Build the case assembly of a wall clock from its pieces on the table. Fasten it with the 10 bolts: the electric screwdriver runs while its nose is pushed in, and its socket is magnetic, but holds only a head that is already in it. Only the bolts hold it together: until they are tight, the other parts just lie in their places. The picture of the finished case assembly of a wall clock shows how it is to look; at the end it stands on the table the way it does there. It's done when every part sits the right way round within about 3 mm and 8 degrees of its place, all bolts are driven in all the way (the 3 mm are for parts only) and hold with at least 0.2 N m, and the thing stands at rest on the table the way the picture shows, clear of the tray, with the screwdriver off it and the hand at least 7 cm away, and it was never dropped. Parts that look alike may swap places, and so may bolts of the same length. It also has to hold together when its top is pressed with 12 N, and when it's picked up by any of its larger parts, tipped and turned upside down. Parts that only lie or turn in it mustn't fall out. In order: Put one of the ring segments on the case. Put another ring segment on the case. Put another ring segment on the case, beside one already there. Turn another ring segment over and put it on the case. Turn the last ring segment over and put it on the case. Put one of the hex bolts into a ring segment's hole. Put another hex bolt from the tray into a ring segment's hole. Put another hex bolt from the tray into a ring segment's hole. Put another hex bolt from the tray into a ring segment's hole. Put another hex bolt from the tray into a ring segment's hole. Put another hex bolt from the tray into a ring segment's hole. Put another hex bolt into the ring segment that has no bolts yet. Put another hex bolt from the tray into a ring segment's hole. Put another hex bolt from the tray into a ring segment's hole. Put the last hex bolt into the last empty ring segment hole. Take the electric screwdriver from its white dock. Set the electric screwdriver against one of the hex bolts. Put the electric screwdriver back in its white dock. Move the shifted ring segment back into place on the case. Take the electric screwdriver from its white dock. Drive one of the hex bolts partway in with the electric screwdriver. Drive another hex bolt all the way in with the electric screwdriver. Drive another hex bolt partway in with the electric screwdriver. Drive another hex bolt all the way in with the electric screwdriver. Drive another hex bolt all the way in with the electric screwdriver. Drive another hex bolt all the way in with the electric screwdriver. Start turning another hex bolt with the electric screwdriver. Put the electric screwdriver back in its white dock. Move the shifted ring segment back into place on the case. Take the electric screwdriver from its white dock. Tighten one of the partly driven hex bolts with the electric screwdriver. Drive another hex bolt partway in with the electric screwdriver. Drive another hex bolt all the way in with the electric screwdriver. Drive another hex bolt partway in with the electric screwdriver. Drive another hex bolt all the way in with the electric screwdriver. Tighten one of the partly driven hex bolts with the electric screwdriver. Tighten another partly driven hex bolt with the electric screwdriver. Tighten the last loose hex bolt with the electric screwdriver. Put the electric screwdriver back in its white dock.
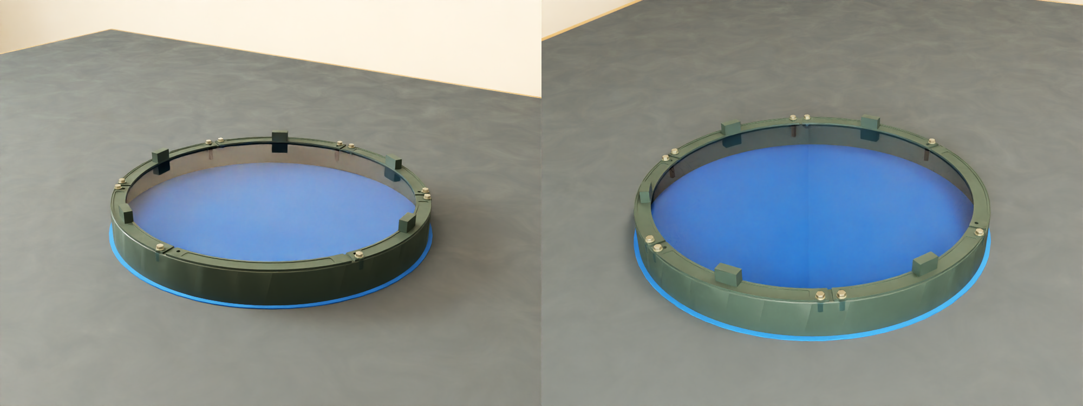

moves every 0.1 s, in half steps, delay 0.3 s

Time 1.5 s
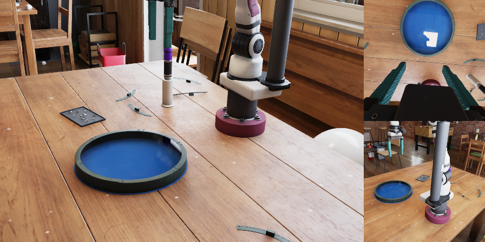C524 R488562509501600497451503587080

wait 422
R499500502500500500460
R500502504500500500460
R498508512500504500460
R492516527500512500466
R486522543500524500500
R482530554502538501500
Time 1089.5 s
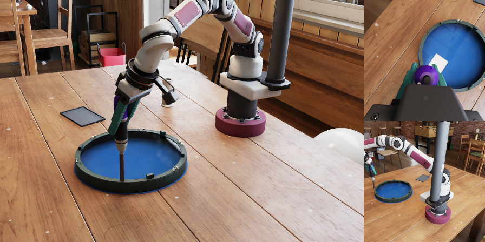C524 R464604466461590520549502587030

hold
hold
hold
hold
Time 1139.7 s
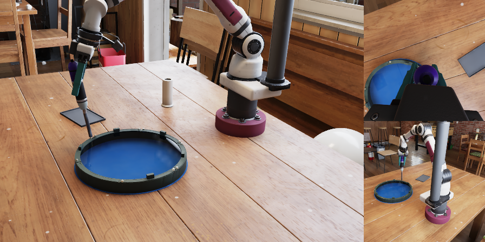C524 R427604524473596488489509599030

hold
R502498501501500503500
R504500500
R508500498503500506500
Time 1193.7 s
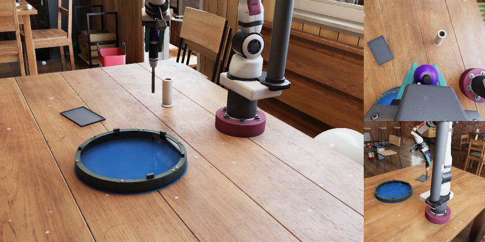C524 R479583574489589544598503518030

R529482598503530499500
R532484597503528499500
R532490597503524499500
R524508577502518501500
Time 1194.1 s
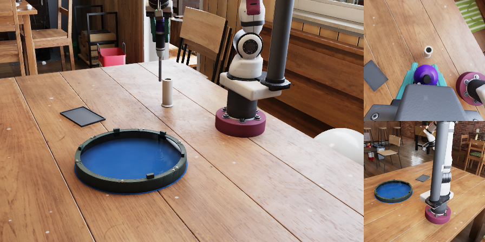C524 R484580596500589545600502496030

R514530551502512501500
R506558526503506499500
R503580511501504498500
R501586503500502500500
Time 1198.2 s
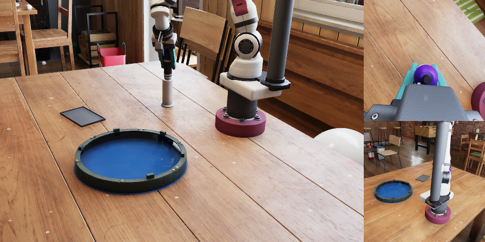C524 R490611616508589544598502478030

hold
hold
R500500500500500500526
hold
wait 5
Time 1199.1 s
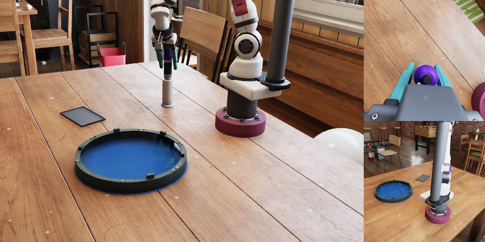C524 R490611616508589544598502478050

hold
R500500496
R495500484
R492500468
R486494449
R482486431
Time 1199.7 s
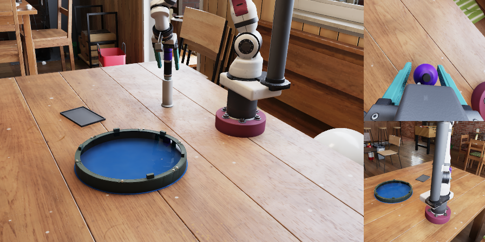C524 R490611615508589544598502478056

R482478431
R485472444
R487476461
R491482475
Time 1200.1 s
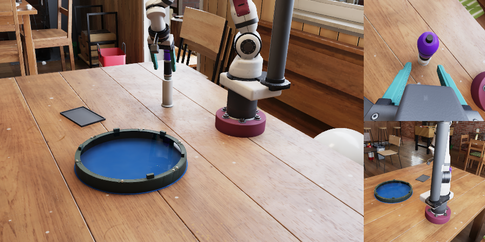C524 R487608603508589545598502478056

R496488486
R499494493
hold
hold
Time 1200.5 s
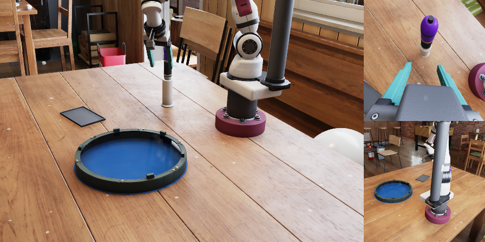C524 R484604596508589545598502478056

hold
hold
hold
hold
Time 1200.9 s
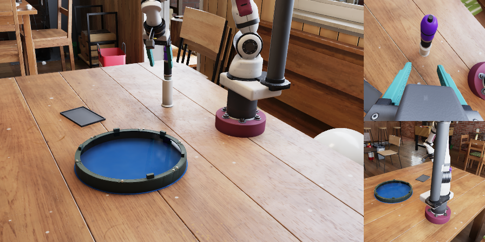C524 R484603595508589544598502478056

hold
hold
hold
hold
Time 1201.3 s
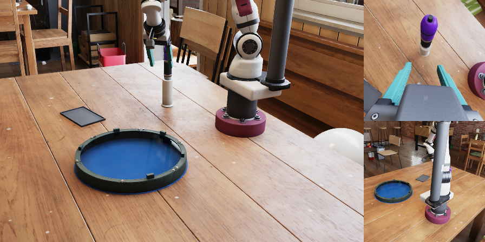C524 R484603595508589544598502478056

done
